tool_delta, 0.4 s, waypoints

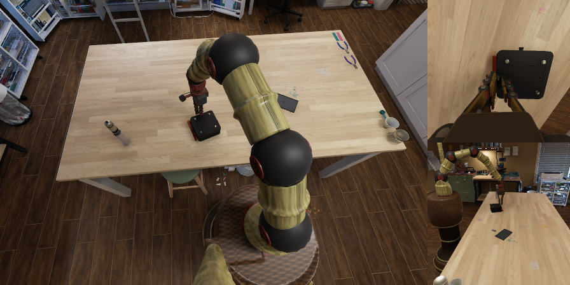R -72 889 588, 0 100 -1, 45 -1 -89, 13. Base. Camera 979, 0 91 42, 100 0 0

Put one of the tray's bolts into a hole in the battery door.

R506501490500474501500 B500499500
